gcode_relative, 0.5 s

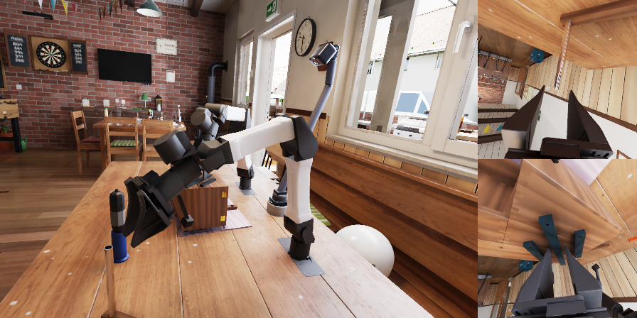R 351 52 190, 31 39 -87, -77 63 1, 27. L 542 418 182, 77 38 -51, -44 90 -1, 44. Camera 474 923 483, -28 -93 -24, -96 27 7

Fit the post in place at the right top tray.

T1 G91 G1 X0.0 Y0.0 Z0.0 A0.1 B-0.1 C0.0 S26.5
T2 G91 G1 X9.3 Y6.7 Z-2.8 A0.4 B-0.3 C0.3 S44.0
